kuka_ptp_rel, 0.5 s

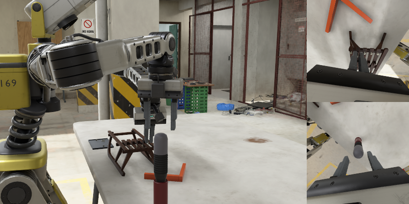R joints 133 86 -122 127 -81 97 -19, 312 -345 249, 0 0 -100, 87 -50 0, 56. L joints 87 -2 -101 86 -96 95 -11, 382 -33 121, 5 27 -96, -98 18 0, 6. Torso joints 405. Base. Camera 22 -1134 447, 32 93 -16, 95 -32 0

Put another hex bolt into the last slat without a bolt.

L: PTP_REL {A1 -0.53, A2 -0.29, A3 -0.46, A4 -0.47, A5 -0.43, A6 -0.47, A7 -0.03}
L: GRIP(4.8)
